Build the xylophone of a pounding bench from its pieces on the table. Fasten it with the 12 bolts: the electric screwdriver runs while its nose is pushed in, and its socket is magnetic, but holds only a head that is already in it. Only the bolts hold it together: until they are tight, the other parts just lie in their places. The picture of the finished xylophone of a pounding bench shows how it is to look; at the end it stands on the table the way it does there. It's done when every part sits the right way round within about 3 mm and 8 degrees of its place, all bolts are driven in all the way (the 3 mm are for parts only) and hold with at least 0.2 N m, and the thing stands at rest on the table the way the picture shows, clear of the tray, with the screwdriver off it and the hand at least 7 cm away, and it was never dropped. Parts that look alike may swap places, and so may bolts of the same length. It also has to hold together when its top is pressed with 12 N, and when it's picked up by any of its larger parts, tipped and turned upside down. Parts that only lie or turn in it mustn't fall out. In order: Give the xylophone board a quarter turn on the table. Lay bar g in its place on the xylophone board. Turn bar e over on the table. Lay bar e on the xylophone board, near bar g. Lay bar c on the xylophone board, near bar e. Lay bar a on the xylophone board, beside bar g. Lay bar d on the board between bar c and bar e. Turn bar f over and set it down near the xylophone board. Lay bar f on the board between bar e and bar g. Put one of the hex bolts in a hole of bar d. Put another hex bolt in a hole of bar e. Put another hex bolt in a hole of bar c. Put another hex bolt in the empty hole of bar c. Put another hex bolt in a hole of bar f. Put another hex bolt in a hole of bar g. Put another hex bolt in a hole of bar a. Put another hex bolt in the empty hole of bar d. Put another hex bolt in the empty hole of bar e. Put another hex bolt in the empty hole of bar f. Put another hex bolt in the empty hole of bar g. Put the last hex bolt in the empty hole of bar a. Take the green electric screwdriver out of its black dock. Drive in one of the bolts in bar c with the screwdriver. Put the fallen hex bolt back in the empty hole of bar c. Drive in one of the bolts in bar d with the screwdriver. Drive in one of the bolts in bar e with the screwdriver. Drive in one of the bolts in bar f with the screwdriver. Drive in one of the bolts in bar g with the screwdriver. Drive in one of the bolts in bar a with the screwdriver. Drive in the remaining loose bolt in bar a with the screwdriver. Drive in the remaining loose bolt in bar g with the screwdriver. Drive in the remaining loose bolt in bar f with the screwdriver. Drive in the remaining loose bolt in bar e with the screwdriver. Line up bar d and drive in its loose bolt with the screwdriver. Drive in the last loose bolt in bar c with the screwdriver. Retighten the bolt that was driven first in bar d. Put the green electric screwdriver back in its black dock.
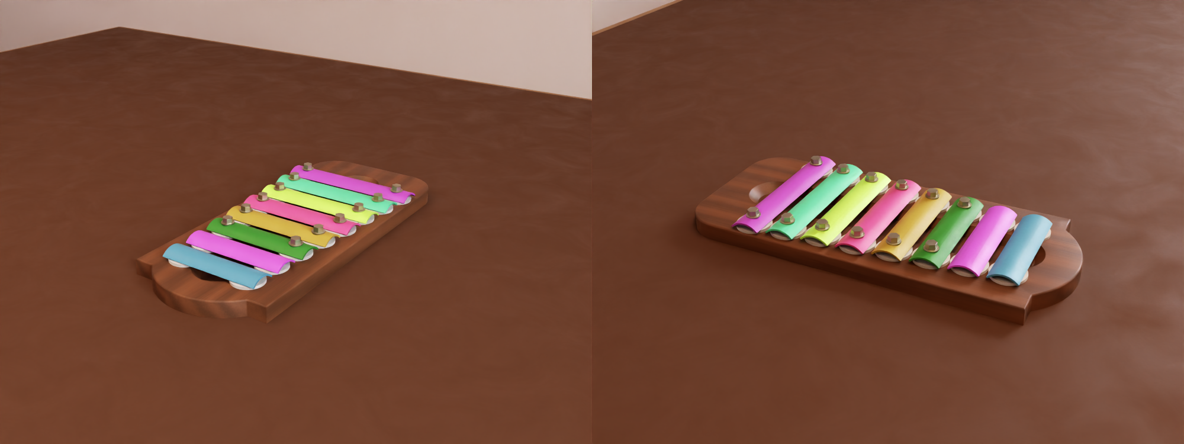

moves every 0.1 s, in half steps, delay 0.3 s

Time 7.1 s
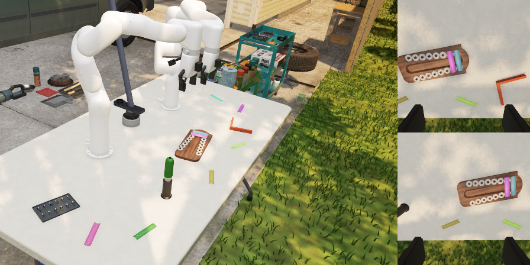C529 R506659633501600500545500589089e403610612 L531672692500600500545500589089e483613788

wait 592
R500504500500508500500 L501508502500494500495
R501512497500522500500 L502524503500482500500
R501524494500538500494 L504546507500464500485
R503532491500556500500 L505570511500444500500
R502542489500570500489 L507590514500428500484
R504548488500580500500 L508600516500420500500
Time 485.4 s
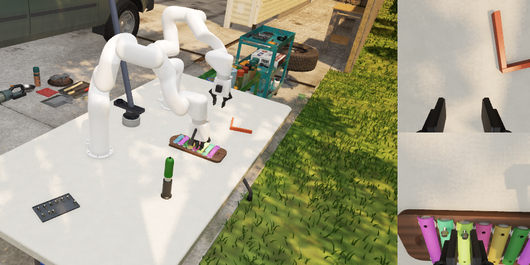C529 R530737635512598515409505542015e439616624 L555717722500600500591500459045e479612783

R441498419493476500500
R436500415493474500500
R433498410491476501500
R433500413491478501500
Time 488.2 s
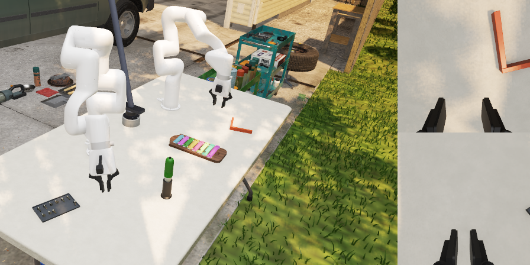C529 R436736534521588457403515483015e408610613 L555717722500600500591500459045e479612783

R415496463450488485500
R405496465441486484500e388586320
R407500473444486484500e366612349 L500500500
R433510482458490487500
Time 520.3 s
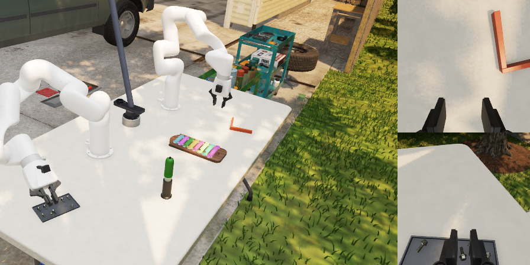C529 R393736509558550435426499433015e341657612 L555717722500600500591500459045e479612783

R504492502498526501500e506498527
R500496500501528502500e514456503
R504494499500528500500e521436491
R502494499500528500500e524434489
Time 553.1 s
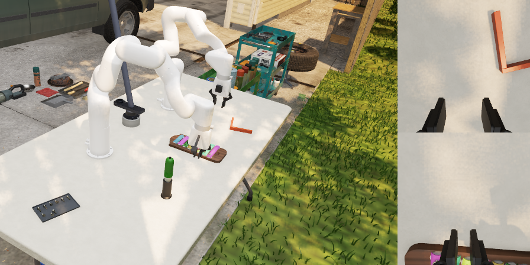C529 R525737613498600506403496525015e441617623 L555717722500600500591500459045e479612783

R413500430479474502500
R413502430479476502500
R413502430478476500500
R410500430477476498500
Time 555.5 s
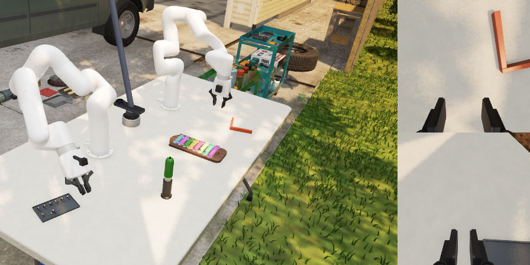C529 R416737527556565449433500426015e348642615 L555717722500600500591500459045e479612783

R447502449492482488500
R463518467496490493500
R490522481497494495500
R495524489
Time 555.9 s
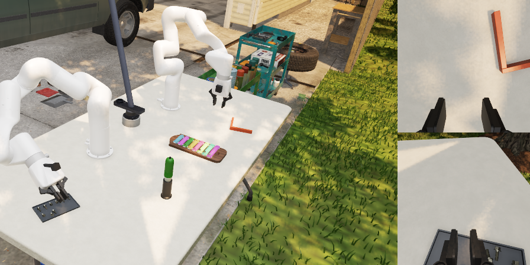C529 R398737515571554455447500415015e345653600 L555717722500600500591500459045e479612783

R501516494
hold
hold
hold
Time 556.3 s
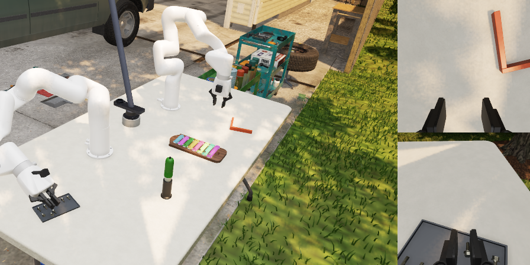C529 R393741510576550458452500412015e344662593 L555717722500600500591500459045e479612783

hold
hold
hold
hold
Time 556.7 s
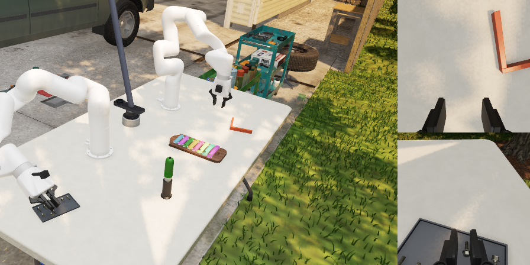C529 R393742510576550458451500413015e343662593 L555717722500600500591500459045e479612783

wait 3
R499502498500502500500
R496504498500504500500
R497506499500504500500
R497508499
R500508500
R497510499
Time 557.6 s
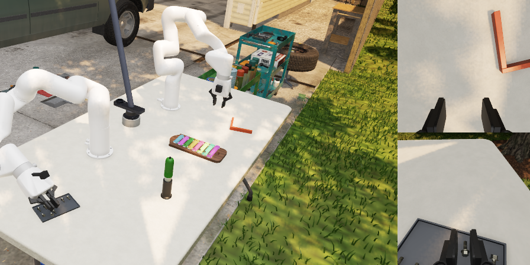C529 R393743510575550457450500413015e343663593 L555717722500600500591500459045e479612783

R500510500
R500510500
hold
R500510500501502502493
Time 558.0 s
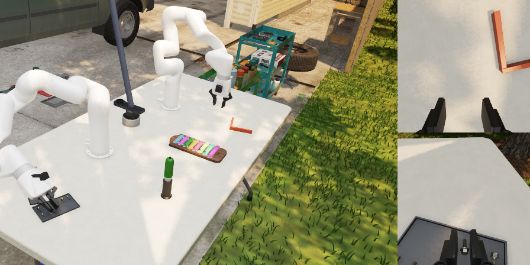C529 R393744510575550456450500414014e343664593 L555717722500600500591500459045e479612783

hold
hold
hold
hold
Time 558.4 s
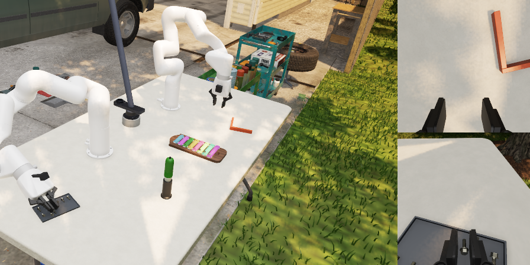C529 R393744509574550455449499414012e343664593 L555717722500600500591500459045e479612783

R501510502502500499496
hold
hold
hold
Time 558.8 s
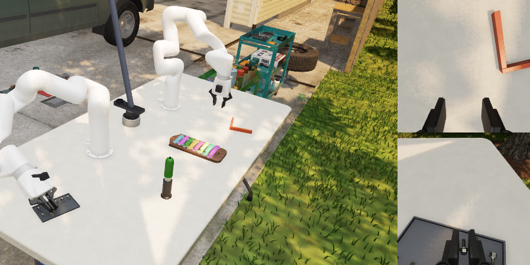C529 R393744509574550455449499414011e343664594 L555717722500600500591500459045e479612783

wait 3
R502510503503500501514
hold
R502510503503500501504
R500506500
R500502500
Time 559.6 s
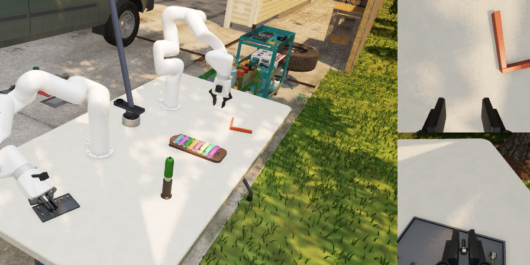C529 R393744509575549455449499414011e342664594 L555717722500600500591500459045e479612783

R503492501
R502484503
R500484500
hold
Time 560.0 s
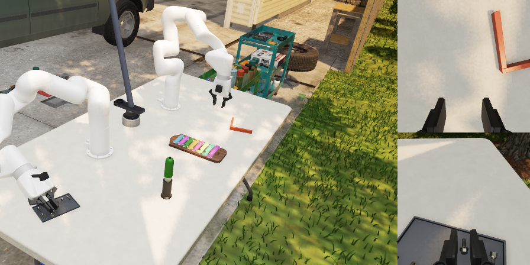C529 R393744510575550455449500414015e343664594 L555717722500600500591500459045e479612783

hold
hold
hold
hold
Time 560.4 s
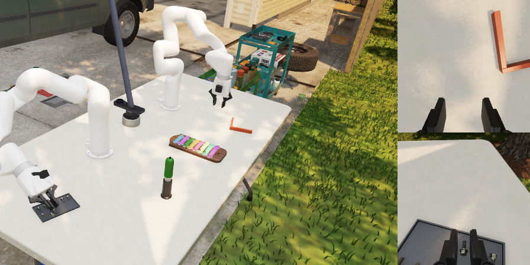C529 R393742510574550456449500414015e343662594 L555717722500600500591500459045e479612783

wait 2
R493500504
R486502507
R481506508
R486506507
R492508506
R497510502
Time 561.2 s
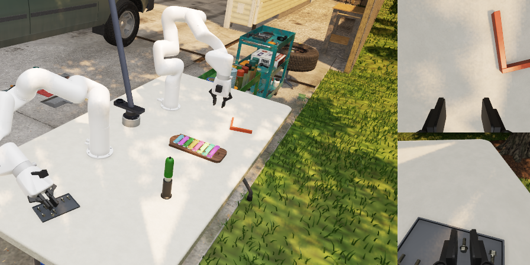C529 R391742510574550455449500414015e343662594 L555717722500600500591500459045e479612783

R506510498
R508506494
R510502493
R512500492
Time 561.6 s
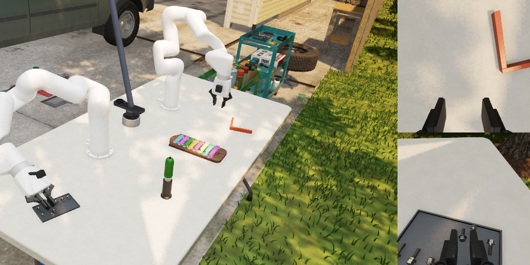C529 R389744512575550456449500414015e342663595 L555717722500600500591500459045e479612783

R514498493
R511498495
R505496497
R502494499
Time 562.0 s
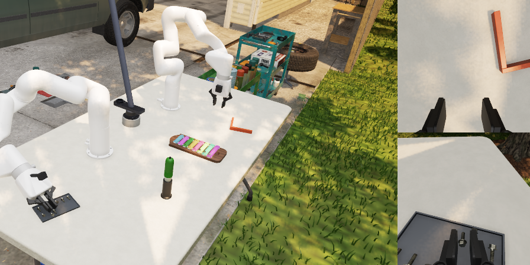C529 R391745510574550456449500414015e343664594 L555717722500600500591500459045e479612783

hold
R500498500
hold
hold
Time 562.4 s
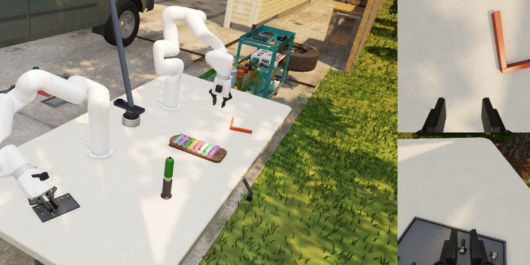C529 R393744509575550456449500414015e343663593 L555717722500600500591500459045e479612783

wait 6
R500500500500504500500
R501500502500512500500
R501502504500514500500
R499504503
R500506500500504500500
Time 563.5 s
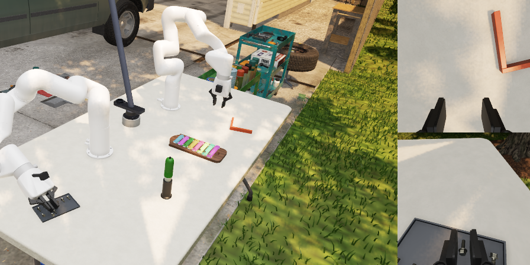C529 R393744509574550454447500415015e343663594 L555717722500600500591500459045e479612783

R500508500
hold
R501504502
R503502501500500500493
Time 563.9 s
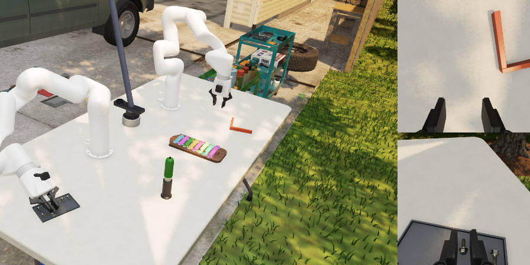C529 R393745510571550450442500418015e342663597 L555717722500600500591500459045e479612783

hold
R502502499
hold
hold
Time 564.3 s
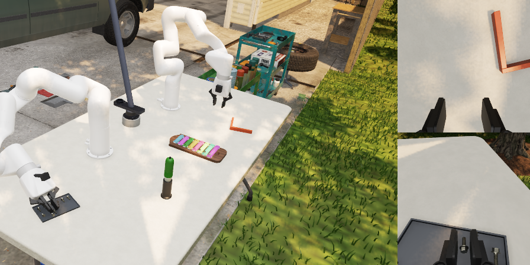C529 R393745510570550450442500419015e341663598 L555717722500600500591500459045e479612783

hold
R500502500500500500496
hold
hold
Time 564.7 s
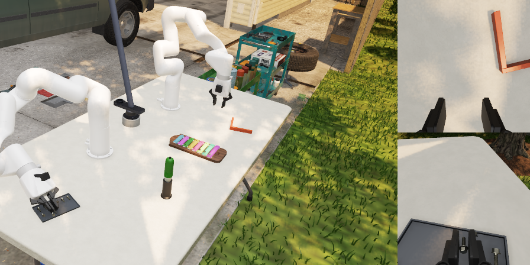C529 R393745510571550450442500419011e341663598 L555717722500600500591500459045e479612783

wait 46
R500492500
R502476499
R513460501503500505500
R532456508507502510500
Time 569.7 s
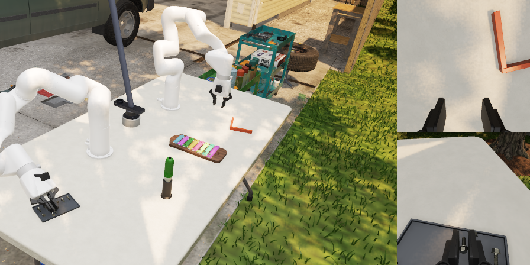C529 R393745510571550450442500419011e341663598 L555717722500600500591500459045e479612783

R560464515511504517500
R582476522517506522500
R601482529519506526500
R600488539518506527500
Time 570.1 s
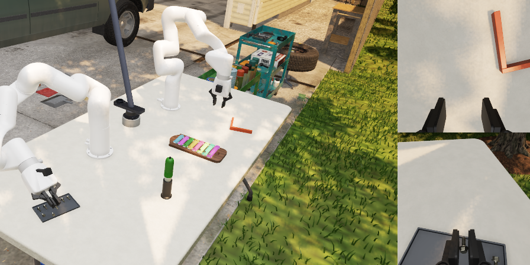C529 R396738511569553451442500419011e344655599 L555717722500600500591500459045e479612783

R591492547516504521500
R594490555514502517500
R590492560512502514500
R591492565508500512500
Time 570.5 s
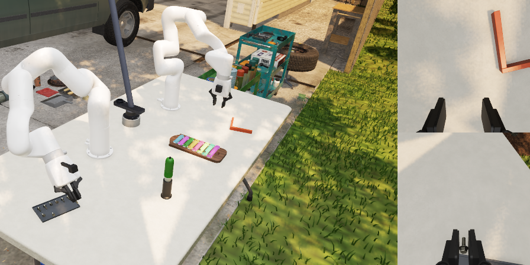C529 R415734516556570456438500421011e358634599 L555717722500600500591500459045e479612783

R586494568506498508500
R584496569504496507500
R582496570506496506500
R585496573505496504500e542478520
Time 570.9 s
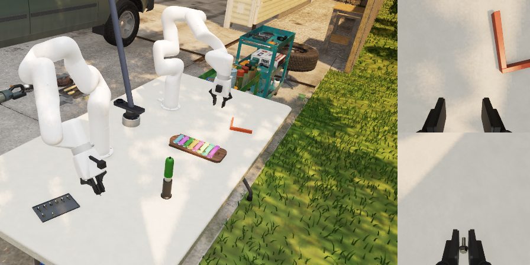C529 R435732528547579461437500422011e374621602 L555717722500600500591500459045e479612783

R583496575503496505500
R584494572503496505500
R585496573503494505500
R581494571502496503500
